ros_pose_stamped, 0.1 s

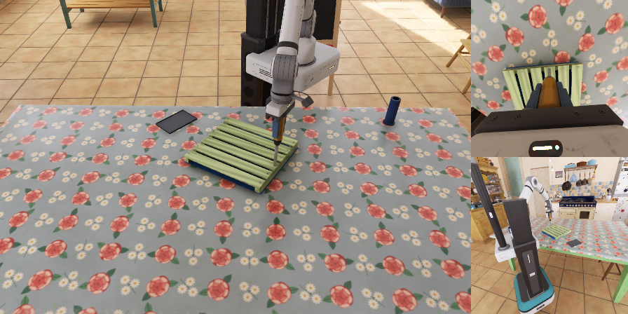R 355 -496 942, -1 -1 -100, 21 -98 0, 29. Base. Camera 957 -1316 1672, -54 55 -64, 72 69 0
pose: {position: {x: 0.3555, y: -0.4959, z: 0.9419}, orientation: {x: 0.995, y: 0.104, z: -0.006, w: 0.002}}
gripper: {position: 0.0286}
base: {forward: 0.0000, left: 0.0000, turn_left: 0.000}

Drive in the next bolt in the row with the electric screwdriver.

pose: {position: {x: 0.3554, y: -0.4960, z: 0.9387}, orientation: {x: 0.994, y: 0.105, z: -0.003, w: 0.001}}
gripper: {position: 0.0088}
base: {forward: 0.0001, left: -0.0001, turn_left: 0.001}
